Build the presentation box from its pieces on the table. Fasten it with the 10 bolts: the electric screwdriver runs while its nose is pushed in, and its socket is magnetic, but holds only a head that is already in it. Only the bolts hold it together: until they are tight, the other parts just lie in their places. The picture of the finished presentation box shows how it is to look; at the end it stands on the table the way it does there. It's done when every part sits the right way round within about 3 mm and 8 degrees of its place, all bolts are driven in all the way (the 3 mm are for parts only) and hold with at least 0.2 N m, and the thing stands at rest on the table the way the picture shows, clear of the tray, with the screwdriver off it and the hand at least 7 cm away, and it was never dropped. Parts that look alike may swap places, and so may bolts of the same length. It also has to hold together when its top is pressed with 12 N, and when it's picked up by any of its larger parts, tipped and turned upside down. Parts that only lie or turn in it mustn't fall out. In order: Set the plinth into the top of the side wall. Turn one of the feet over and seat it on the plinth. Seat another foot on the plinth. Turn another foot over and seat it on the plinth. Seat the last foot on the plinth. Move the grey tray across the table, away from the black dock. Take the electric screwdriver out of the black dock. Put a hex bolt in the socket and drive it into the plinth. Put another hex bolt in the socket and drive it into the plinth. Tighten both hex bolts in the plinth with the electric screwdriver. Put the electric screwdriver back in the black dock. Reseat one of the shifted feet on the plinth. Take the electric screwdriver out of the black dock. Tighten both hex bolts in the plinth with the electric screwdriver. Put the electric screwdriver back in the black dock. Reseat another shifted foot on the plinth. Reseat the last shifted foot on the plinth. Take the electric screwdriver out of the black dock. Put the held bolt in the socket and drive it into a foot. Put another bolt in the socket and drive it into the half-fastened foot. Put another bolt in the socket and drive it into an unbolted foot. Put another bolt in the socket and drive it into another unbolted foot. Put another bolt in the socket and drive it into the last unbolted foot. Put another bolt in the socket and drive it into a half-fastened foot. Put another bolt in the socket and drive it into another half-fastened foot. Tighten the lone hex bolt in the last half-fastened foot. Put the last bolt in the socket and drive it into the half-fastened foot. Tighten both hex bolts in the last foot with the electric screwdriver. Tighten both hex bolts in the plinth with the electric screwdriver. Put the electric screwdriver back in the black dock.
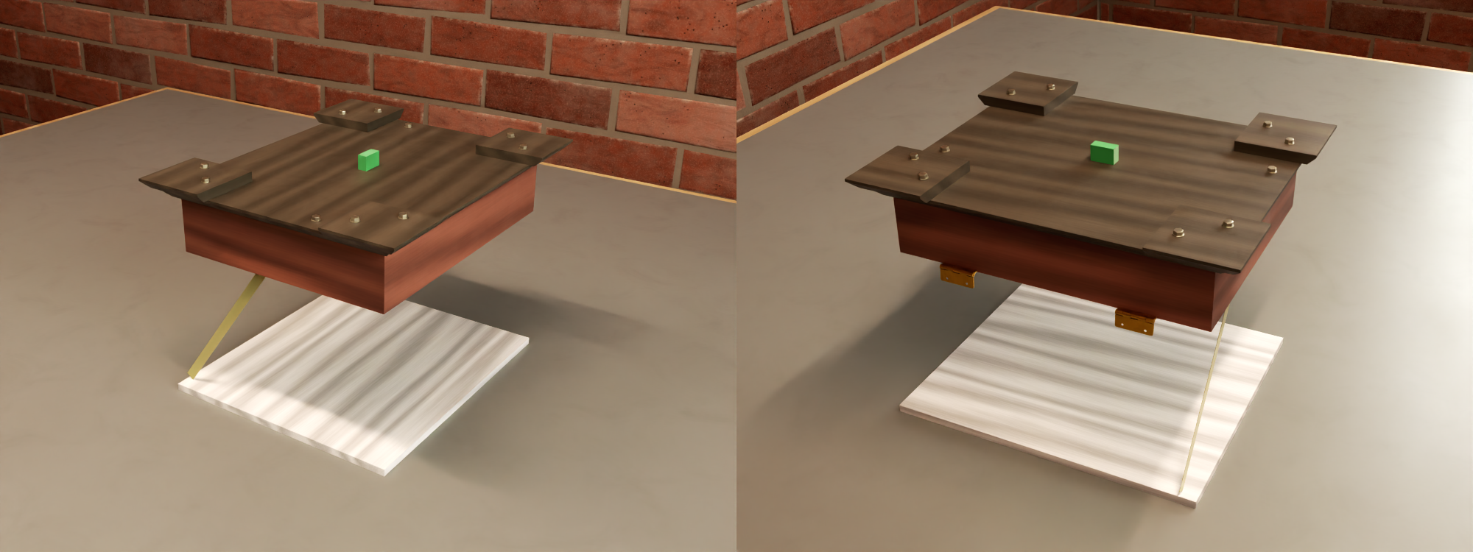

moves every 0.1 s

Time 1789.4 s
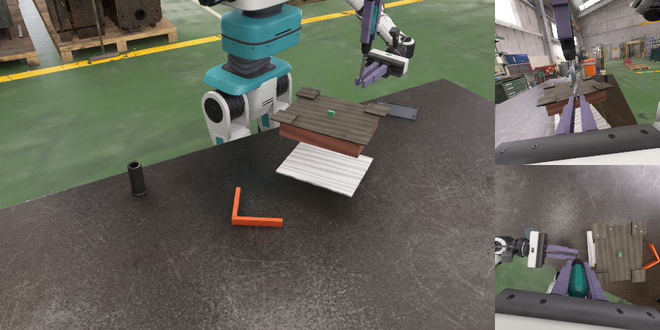C537 R587616554502600498432500427027e516544529 L586650554431513429428500569013e617631675

R499490500 L508503508504500499500
R497490498500496500500 L513507511509500498496
R493492495500488500500 L519513515516500498500
R487497490500478501500e488500490 L524519518523500497500
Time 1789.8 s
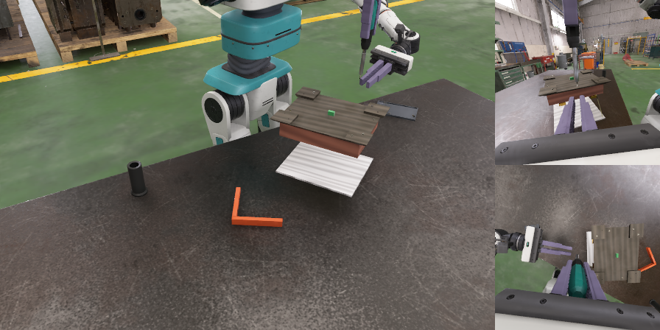C537 R585612553502600498439500421027e514543528 L592653559432525431428492569013e620626678

R481501485500468501500 L527524520529500495504
R476502481500461501500 L530526521532498494500
R474502480500456502500 L531527521532497493500
R474501480500454502500 L531526521532496492500
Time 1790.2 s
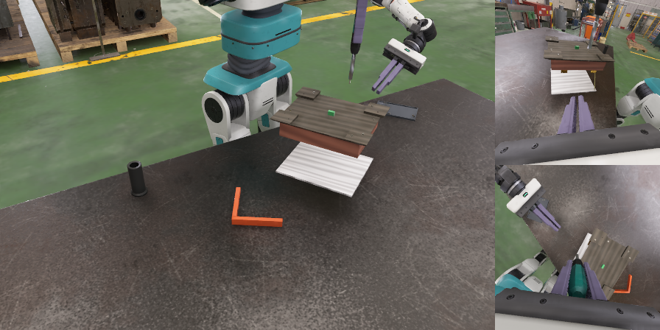C537 R576613545501600499491499400027e505546520 L605664568437558449425468557007e627614674

R475501480500454502500 L532525521532495491500
R475501480500453501500e476511484 L533524522531494491500
R475501481500453501500 L533523523530493490500
R474501481501453502500 L532522523530492488500
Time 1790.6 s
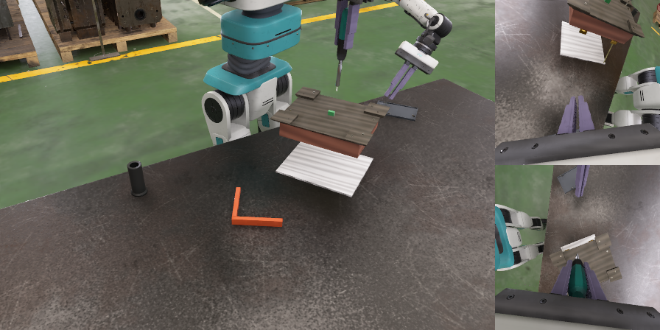C537 R565614536501600499559499419027e493552512 L620675578450584478415457531007e630606663

R474501479501453502500 L532520522530492487500
R474501478501454501500e473512489 L532519522529492487500
R474502479500454501500 L532520522528492486500
R474502480500453501500 L532521523527492484500
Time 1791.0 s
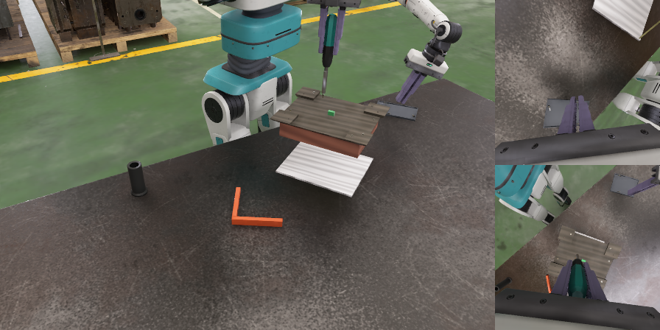C537 R553615527500600500597500477027e482558506 L634684588468594513405467502007e628602646

R473503480501453501500 L532520523526492483500
R474503479501453501500e474512495 L528518521523493484500
R475502479501453501500 L522517517519494486500
R475501479501454501500 L515515512513496490500
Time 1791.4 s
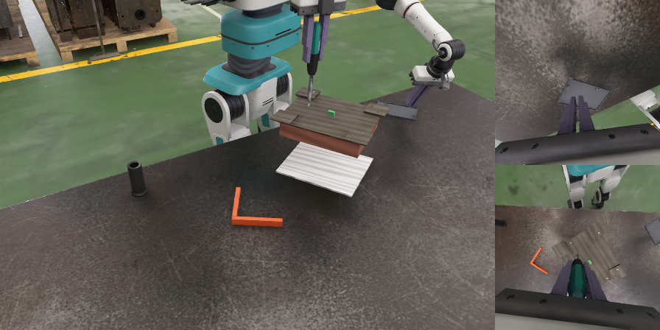C537 R542617518499600501588501547027e470565504 L647691597486589543402493483007e620606628

R475502480501454501500 L509511506507499494500
R477503482501458500500e477508500 L504508502503500497500
R481504486500466500500 L501504500
R487505490500476500500
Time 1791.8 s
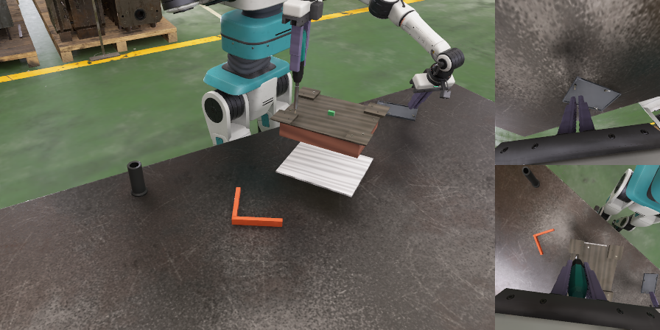C537 R532618510498600501544500590027e460569504 L649694599490586549402500481007e614609622

R494504494500486501500
R498502497500494501500
hold
hold
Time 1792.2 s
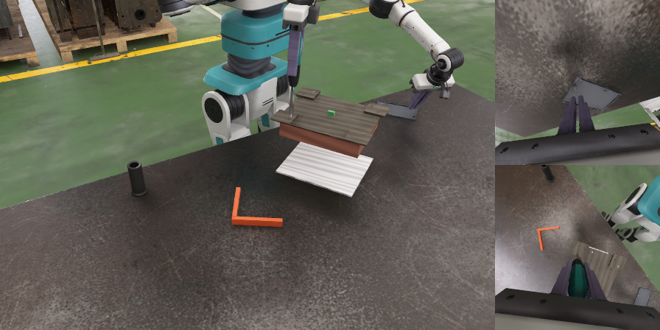C537 R530620508497600501532500595027e459570504 L649694599490587549402500481007e614609622

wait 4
R500500500
R500501500
R500502500
R500503501
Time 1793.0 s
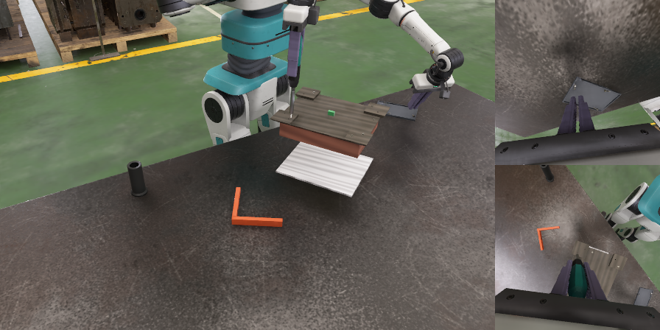C537 R530620508497600501532500595027e459571504 L649695599490587549402500481007e614609622

R500503501
R500502500
hold
hold
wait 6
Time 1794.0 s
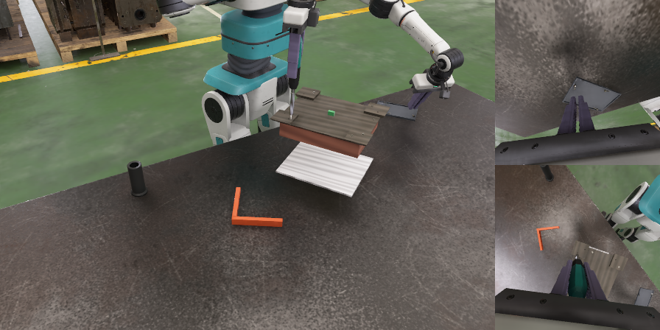C537 R530622508497600501532500595027e459571504 L649695599490587549402500481007e614609622

hold
hold
hold
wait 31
R499499500
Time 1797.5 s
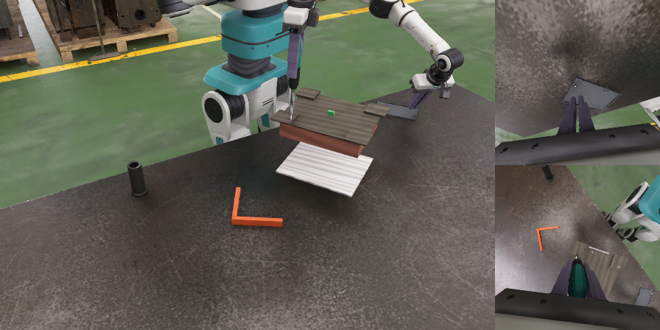C537 R530622508497600501532500595027e459571504 L649694599490587549402500481007e614609622

R499498500
R499497500
R498497501
R497498502
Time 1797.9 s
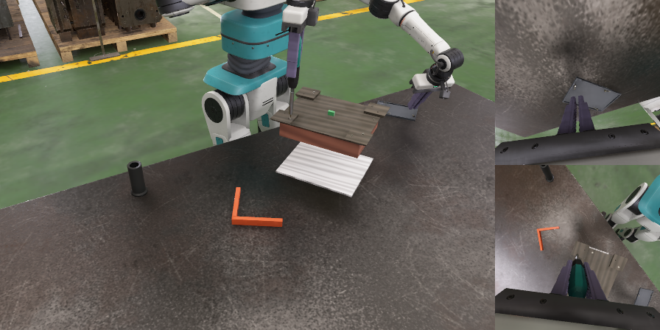C537 R529621508497600501532500595027e458571504 L649695599490587549402500481007e614609622

R497499502
hold
hold
R500500500
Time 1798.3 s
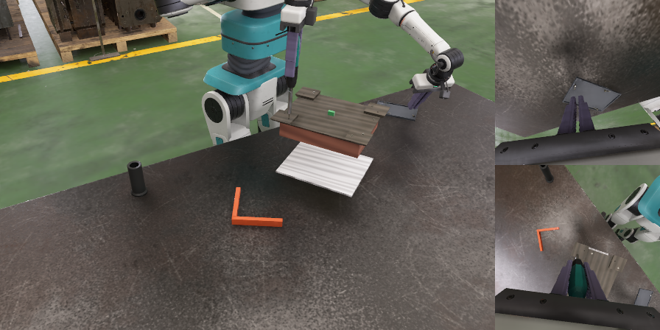C537 R529621509497600501532500595027e457571504 L649695599490587549402500481007e614609622

R500502500
R500502500
R499501500
hold
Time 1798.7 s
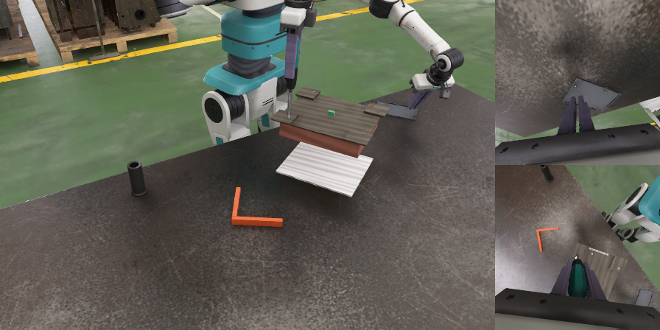C537 R528622509497600501532500595027e457571504 L649695599490587549402500481007e614609622

R500500500
hold
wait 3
L501500500499501500500
R500501500 L502501499497503501500
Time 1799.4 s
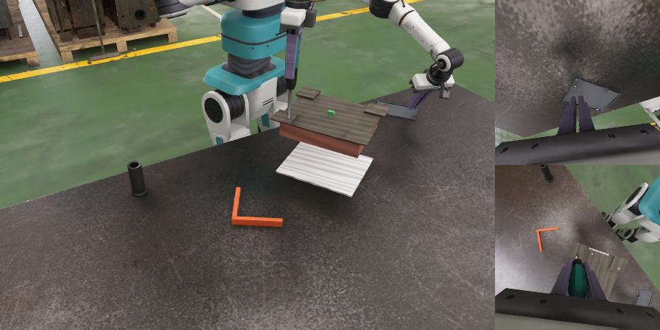C537 R528622509497600501532500595027e457572504 L649695599491587549402499482007e615609623

R500503500 L503502498493505502493
R500505500 L504503495488509503500
R499505500500499499500 L506503493485512503500
R499504500 L507504492483514502500
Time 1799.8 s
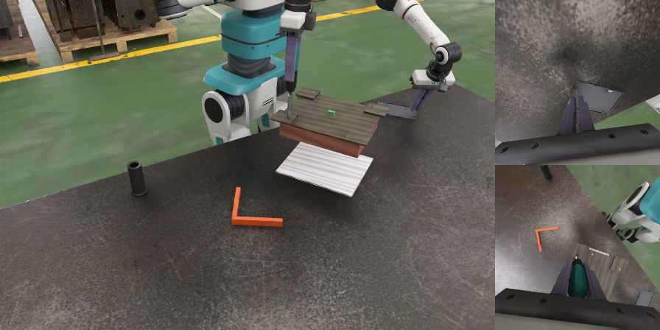C537 R528624509497600501532500595027e456572504 L651696597493593535400494496007e623605635

R500505500500498500500 L507504491483515501500
R500505500500497501500 L506503491483515501500
R500504500500496500500 L505503492484514500500
R500503500500496500500 L505503494486512499500
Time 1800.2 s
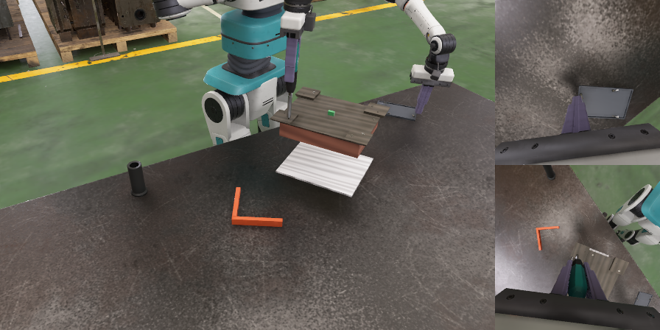C537 R528624509497600501528500596027e456573504 L654697593498599512402496520000e629604650

R500504500500497500500 L504504494489510499500
R500504500500497500500 L502506497493506500500
R500503499500497500500 L501507499
R500503499500497500500 L500505499
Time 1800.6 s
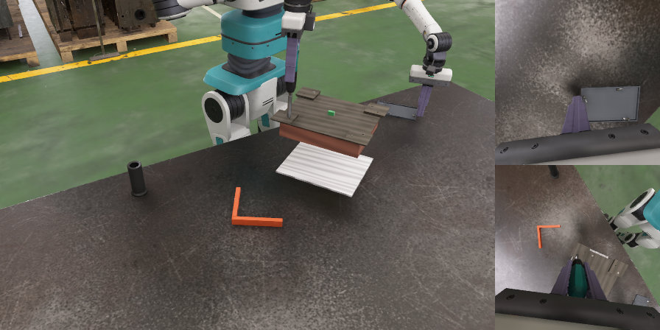C537 R528624509497600501523500597027e456573504 L655699592499600500405499530000e630604656

R500503500500496500500 L499504499500500500500
R500503500500496500500 L498502500
R500504500500497500500 L497500500
R501504500500497500500 L497500500
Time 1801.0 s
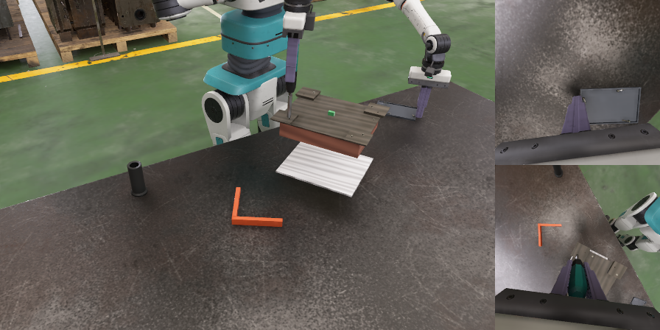C537 R528624509497600501518500598027e457573504 L654700592499600500405499530000e630605656

R501504500500497500500 L496500501
R500503500500498500500 L495501502
L495501502
R500504500500499500500 L495500502
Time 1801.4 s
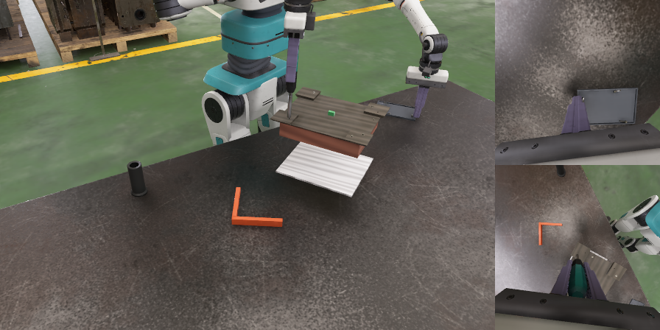C537 R528624509497600500515500599027e457573504 L652701592500600500405500530000e630605658

L496499501
L498498501
L499495501e502494501
L500491502502500500500
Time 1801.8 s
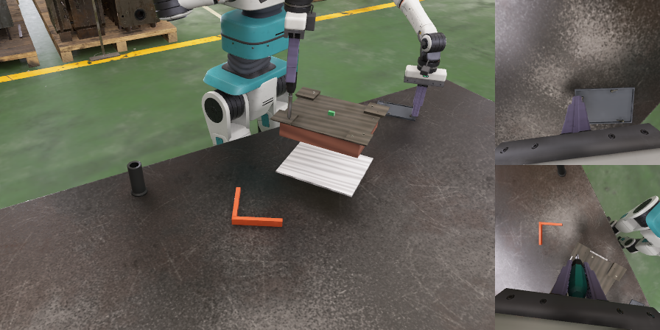C537 R528625509497600500515500599027e457573504 L651699593500600500405500530000e630603659

L499489504505500499514
R500503499 L498492507511500497509
L498495510516499495500
L497496513519499494500
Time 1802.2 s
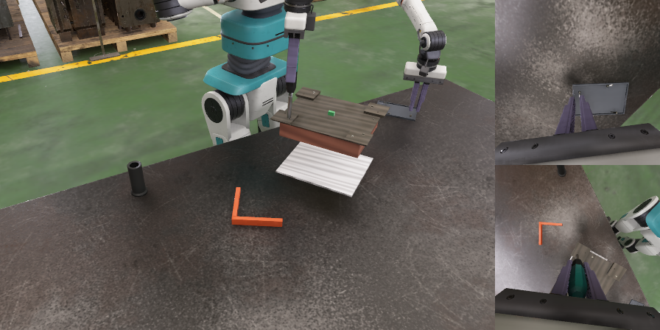C537 R528625509497600501515500599027e457573504 L651696596504599515404499529014e630601653

L498497513519499494500
L499497509514499496500
L500498505508500498500
R500502500
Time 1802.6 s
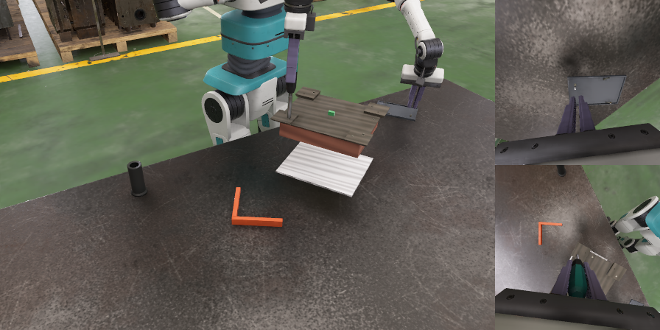C537 R528625509497600501515500599027e457573504 L650694600510593536404499528008e627601643

hold
R500501499
R500501499
hold
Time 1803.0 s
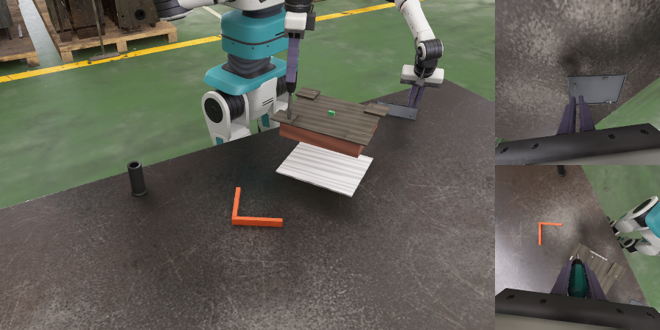C537 R528624509497600501515500599027e457573504 L650694600510593536404499528008e627601643

R500501500
hold
hold
hold
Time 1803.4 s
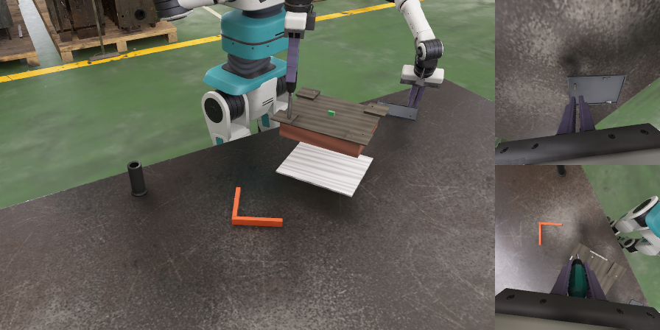C537 R528624509497600501515500599027e457573504 L650694600510593536404499528008e627601643

hold
hold
hold
R500500500
